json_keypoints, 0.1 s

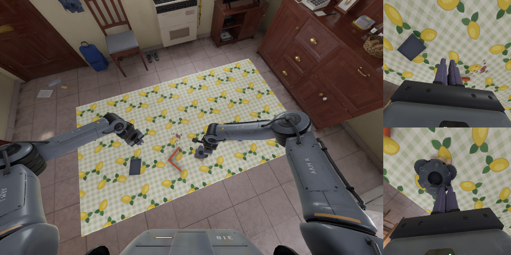R 387 -101 135, 0 -1 -100, 99 -13 0, 6. L 429 331 173, -1 0 -100, 71 -70 0, 9. Base. Head 0 69. Camera 216 0 983, 36 0 -93, 0 -100 0
{"right": {"points": [387.3, -100.2, 254.6, 374.3, -99.1, 134.6, 400.2, -102.5, 134.6]}, "left": {"points": [430.4, 331.5, 293.4, 439.9, 320.7, 173.4, 419.0, 341.4, 173.5]}, "base": [0.0, 0.0, 0.000], "head": [0.000, 1.200]}

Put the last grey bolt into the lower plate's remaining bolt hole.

{"right": {"points": [387.3, -100.1, 253.6, 366.9, -98.1, 133.6, 407.6, -103.5, 133.6]}, "left": {"points": [430.5, 331.6, 293.4, 440.0, 320.6, 173.4, 418.9, 341.6, 173.5]}, "base": [0.1, -0.1, 0.000], "head": [-0.002, 1.200]}
